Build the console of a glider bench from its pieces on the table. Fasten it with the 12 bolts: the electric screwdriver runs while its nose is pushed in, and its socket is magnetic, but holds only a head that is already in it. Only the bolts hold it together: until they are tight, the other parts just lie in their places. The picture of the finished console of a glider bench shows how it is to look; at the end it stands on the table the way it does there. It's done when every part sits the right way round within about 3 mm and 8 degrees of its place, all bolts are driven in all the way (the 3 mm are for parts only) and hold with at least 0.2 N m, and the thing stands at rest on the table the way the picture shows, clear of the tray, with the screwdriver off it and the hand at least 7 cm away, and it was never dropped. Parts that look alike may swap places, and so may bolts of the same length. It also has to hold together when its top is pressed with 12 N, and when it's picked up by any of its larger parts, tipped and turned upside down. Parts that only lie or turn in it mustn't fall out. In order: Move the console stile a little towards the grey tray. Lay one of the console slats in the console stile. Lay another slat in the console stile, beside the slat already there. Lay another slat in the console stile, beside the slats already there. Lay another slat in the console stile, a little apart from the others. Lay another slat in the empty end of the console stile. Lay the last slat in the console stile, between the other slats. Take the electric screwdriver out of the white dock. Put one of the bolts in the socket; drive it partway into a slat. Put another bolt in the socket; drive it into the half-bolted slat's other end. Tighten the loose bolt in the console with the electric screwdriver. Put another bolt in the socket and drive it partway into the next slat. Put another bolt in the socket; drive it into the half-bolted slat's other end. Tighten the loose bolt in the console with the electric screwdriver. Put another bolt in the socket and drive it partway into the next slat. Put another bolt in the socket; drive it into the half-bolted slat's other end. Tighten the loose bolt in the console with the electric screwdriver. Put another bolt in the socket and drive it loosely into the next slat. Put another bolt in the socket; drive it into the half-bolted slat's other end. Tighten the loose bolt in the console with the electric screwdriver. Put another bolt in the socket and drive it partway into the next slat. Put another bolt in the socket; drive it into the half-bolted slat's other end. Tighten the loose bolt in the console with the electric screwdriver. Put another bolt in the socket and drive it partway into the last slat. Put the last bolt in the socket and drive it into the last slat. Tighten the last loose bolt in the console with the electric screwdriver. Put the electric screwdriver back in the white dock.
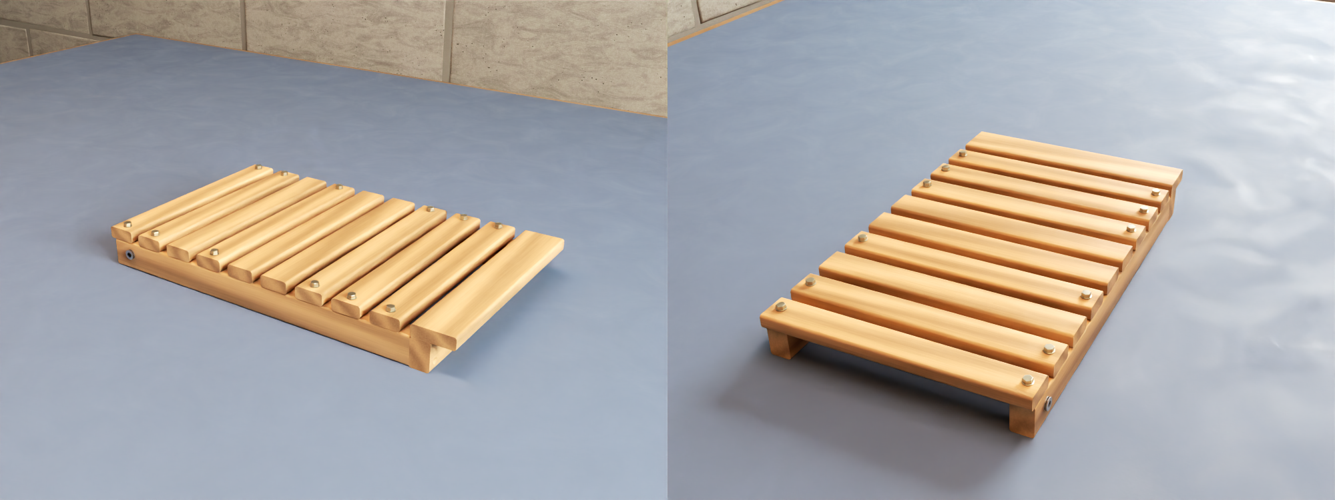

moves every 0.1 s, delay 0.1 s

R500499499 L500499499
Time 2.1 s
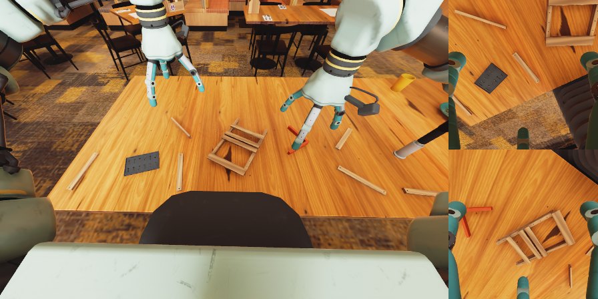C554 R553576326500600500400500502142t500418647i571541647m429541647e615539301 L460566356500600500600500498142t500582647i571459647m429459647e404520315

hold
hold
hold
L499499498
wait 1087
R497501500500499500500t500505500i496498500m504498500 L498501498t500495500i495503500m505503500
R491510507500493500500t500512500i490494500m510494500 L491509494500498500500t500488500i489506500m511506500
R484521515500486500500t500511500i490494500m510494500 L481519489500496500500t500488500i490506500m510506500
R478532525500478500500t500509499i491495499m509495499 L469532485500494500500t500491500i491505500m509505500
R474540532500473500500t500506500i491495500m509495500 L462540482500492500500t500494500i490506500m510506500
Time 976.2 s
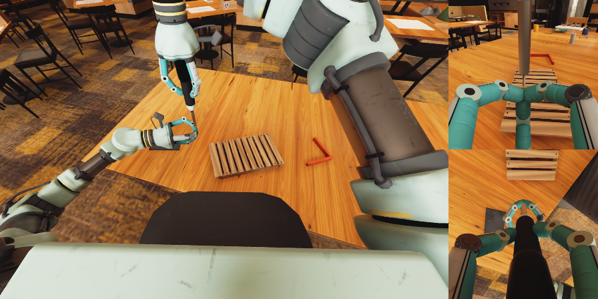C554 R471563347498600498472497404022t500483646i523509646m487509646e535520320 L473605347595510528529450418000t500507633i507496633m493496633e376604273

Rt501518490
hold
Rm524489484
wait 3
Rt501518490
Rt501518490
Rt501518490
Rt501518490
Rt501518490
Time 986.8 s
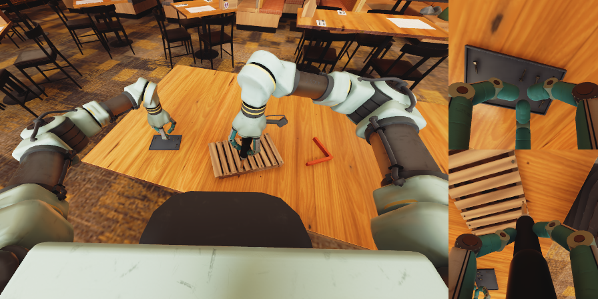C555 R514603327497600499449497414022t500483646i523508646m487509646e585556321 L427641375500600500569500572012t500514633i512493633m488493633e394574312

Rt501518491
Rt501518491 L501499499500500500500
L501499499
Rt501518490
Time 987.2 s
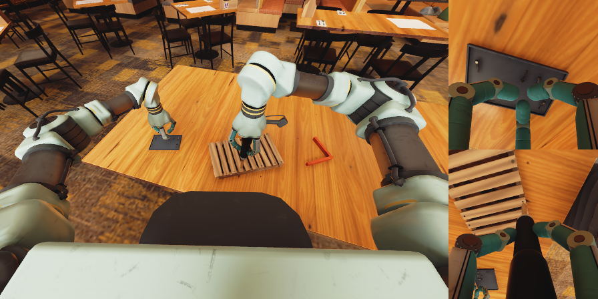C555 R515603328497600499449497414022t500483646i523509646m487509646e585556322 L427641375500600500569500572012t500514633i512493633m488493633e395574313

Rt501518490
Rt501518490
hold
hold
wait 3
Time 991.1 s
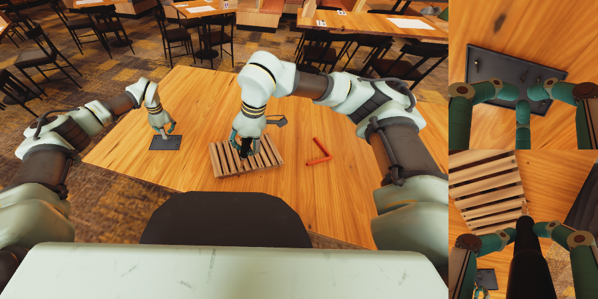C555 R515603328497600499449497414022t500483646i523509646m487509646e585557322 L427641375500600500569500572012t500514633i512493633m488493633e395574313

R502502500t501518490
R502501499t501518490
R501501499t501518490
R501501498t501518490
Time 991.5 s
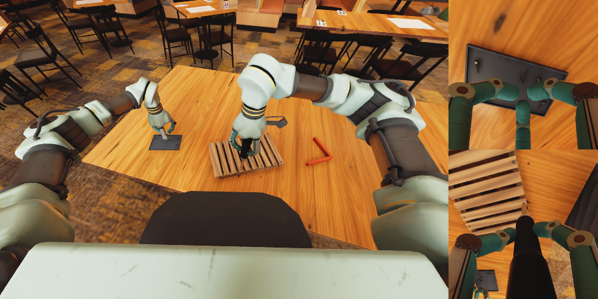C555 R515604328497600499449497414022t500483646i523509646m487509646e585557321 L427641375500600500569500572012t500514633i512493633m488493633e395574313

R501501498t501518490
R501501498t501518490
R501502498t501518490
R501502499t501518490
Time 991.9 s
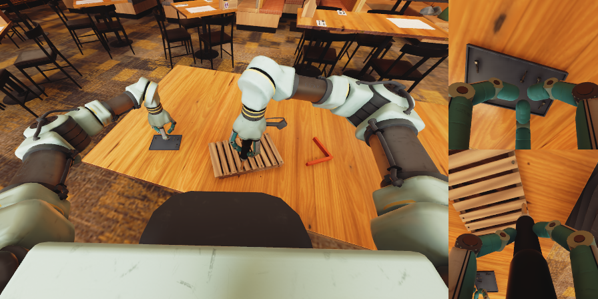C555 R515605328497600499449497414022t500483646i523509646m487509646e585558321 L427641375500600500569500572012t500514633i512493633m488493633e395574313

R501501499t501518490
Rt501518490
Rt501518490
Rt501518490
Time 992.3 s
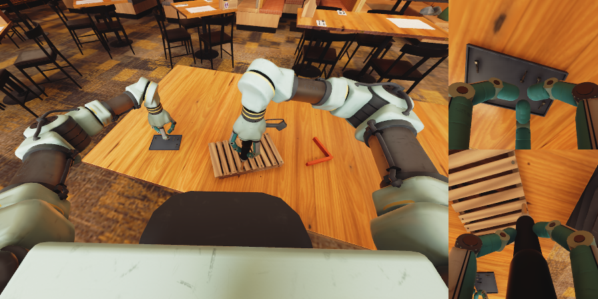C555 R515606328497600499449497414022t500483646i523509646m487509646e586559321 L427641375500600500569500572012t500514633i512493633m488493633e395574313

Rt501518490
Rt501518490
Rt501518490
Rt501518490
Rt501518490
Rt501518490
Rt501518490
Rt501518490
Rt501518490
Rt501518490
Rt501518490i469486481
Rt501518490
R500498500t501518490
R500499500t501518490
R500500500t501518490
R501501499t501518490
R501502498t501518490
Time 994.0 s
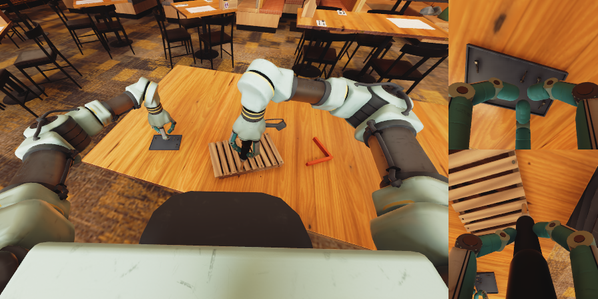C555 R515607328497600499449497414022t500483646i523509646m487509646e585559321 L427641375500600500569500572012t500514633i512493633m488493633e395574313

Rt501518490
Rt501518490
Rt501518490
Rt501518490
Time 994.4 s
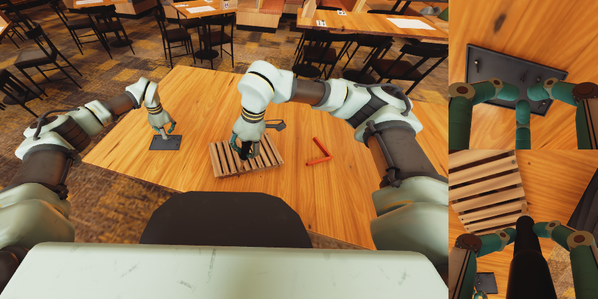C555 R515607328497600499449498414022t500483646i523509646m487509646e586559321 L427641375500600500569500572012t500514633i512493633m488493633e395574313

Rt501518490
Rt501518490
Rt501518490
Rt501518490
Rt501518490i470486481
Rt501518490
Rt501518490
Rt501518490
Rt501518490
Rt501518490
Rt501518490
Rt501518490
Rt501518491
R500499498t501518491
R499499497t501518490
Rt501518490
R499499498t501518490
R500499499t501518490
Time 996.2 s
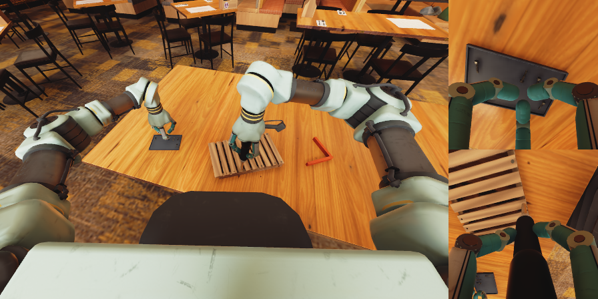C555 R515607328497600499449498414022t500483646i523509646m487508646e585559321 L427641375500600500569500572012t500514633i512493633m488493633e395574313

Rt501518490m524489484
Rt501518490
Rt501518490
Rt501518490
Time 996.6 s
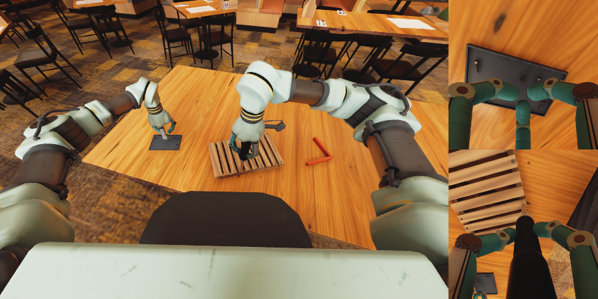C555 R515607328497600499449498414022t500483646i523509646m487509646e585559321 L427641375500600500569500572012t500514633i512493633m488493633e395574313

Rt501518490
Rt501518490
Rt501518490
Rt501518490
Rt501518490
Rt501518490
Rt501518490
Rt501518490
Rt501518490
Rt501518490
R502500499t501518490
R503501500t501518490
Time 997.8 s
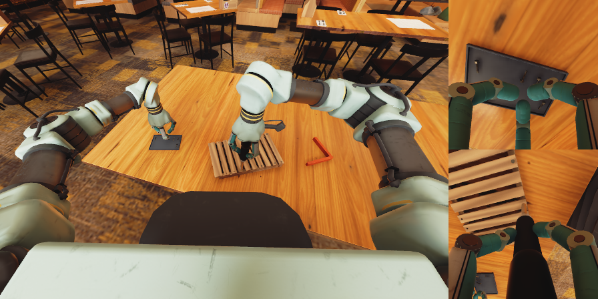C555 R515607328497600499449498414022t500483646i523509646m487509646e585559321 L427641375500600500569500572012t500514633i512493633m488493633e395574313

R503503500t501518490
R502504499t501518490
R501505499t501518491
R501505499t501518491
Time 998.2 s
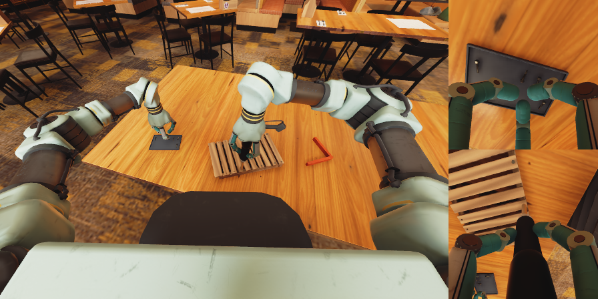C554 R515608328497600499449497414022t500483646i523509646m487509646e586560321 L427641375500600500569500572012t500514633i512493633m488493633e395574313

Rt501518491
Rt501518490
Rt501518490
Rt501517490
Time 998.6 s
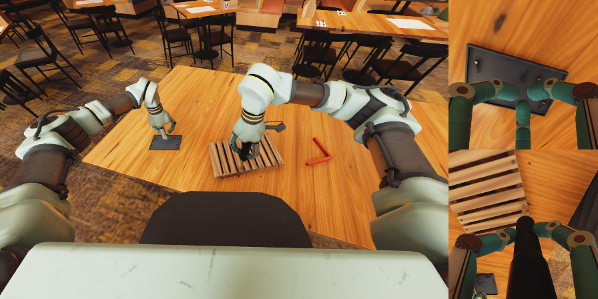C554 R515608328497600499449497414022t500483646i523509646m487509646e586560321 L427641375500600500569500572012t500514633i512493633m488493633e395574313

R500503498t501517491
Rt501517491
Rt501517491
R501503499t501518491
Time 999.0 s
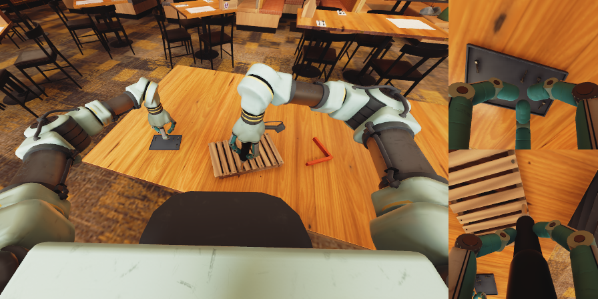C554 R515609328497600499449497414022t500483645i523509646m487509646e586560321 L427641375500600500569500572012t500514633i512493633m488493633e395574313

Rt501518491
R502503499t501518491
Rt501518490
Rt501517490
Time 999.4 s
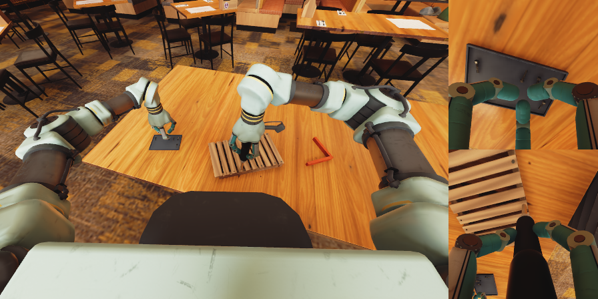C554 R515609328497600499449497414022t500483646i523509646m487509646e586560321 L427641375500600500569500572012t500514633i512493633m488493633e395574313

Rt501517491m524488484
R501503499t501517491
Rt501517491
Rt501517491
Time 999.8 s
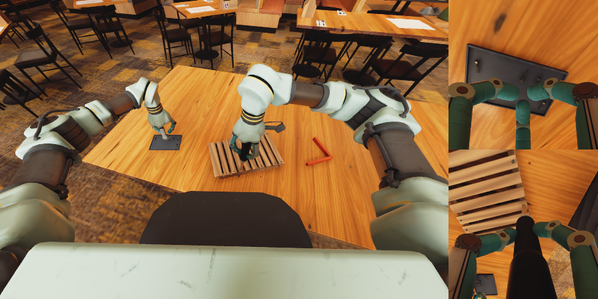C554 R515609328497600499449497414022t500483645i523509646m487509646e586561321 L427641375500600500569500572012t500514633i512493633m488493633e395574313

Rt501517491
Rt501517491
Rt501517491
Rt501517491
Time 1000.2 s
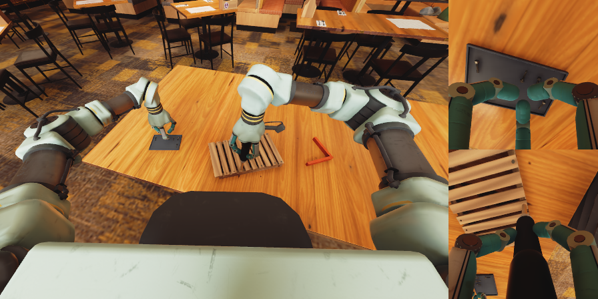C554 R515609328497600499449497414022t500483645i523509646m487509646e586561321 L427641375500600500569500572012t500514633i512493633m488493633e395574313

Rt501517491
Rt501517491
Rt501517491
R501501498t501517491
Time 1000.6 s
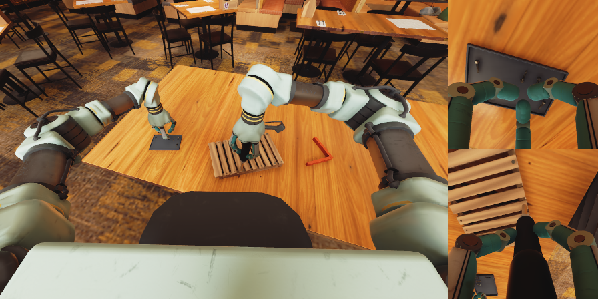C554 R515609328497600499449497414022t500483645i523509646m487509646e586561321 L427641375500600500569500572012t500514633i512493633m488493633e395574313

R503499498500501501500t501517491
R506498498500501504500t501517491
R513499498500500510500t501517491
R521500498500500516500t501517491
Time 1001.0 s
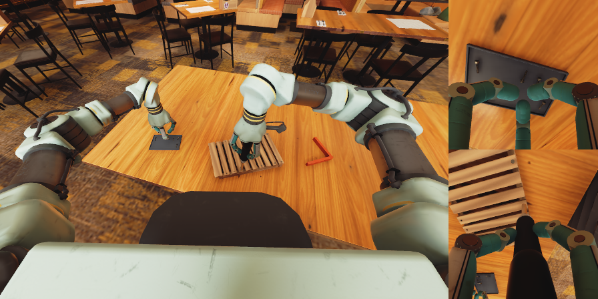C555 R516609328493600499448495414022t500483645i523508646m487509646e589562320 L427641375500600500569500572012t500514633i512493633m488493633e395574313

R527503497500500520500t501517491
R530505497500500523500t501518491
R531507498500500524500t501518491
R530507498500500523500t501518491
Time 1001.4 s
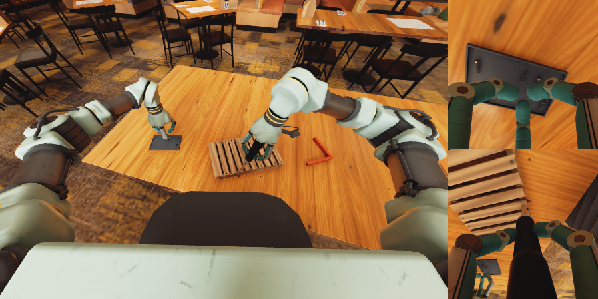C554 R526610328466594499452482414022t500483646i523508646m487509646e607572307 L427641375500600500569500572012t500514633i512493633m488493633e394574313

R525505498500500519500t501518490
R518500498500500512500t501518490
R509490498500500504500t501518491
R500480499500500495500t501518490
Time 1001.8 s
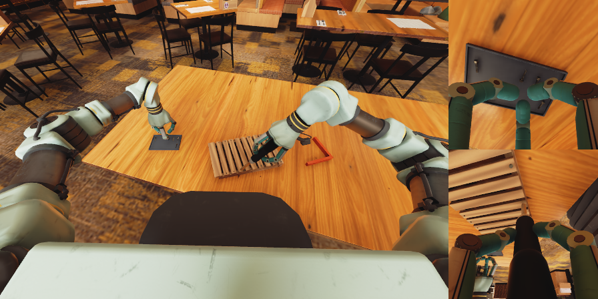C555 R531610328454589499454475414022t500483646i523509646m487509646e617578295 L427641375500600500569500572012t500514633i512493633m488493633e394574313

R489472499500500487500t501518490
R479470500500500480500t501518490
R472471500500500477500t501518491
R467475500500500476500t501518491
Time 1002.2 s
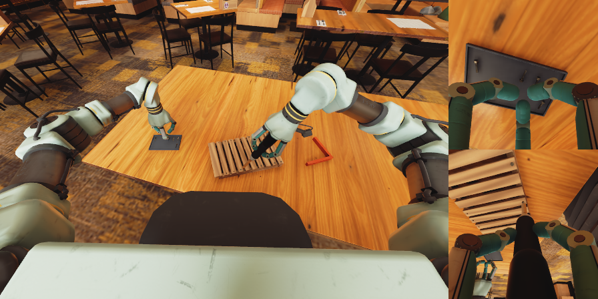C555 R526602328470595499451484414022t500483646i523509646m487509646e607567308 L427641375500600500569500572012t500514633i512493633m488493633e394574313

R463481500500500476500t501518490
R465487499500500478500t501518490
R476492499500500485500t501518490
Rt501518490
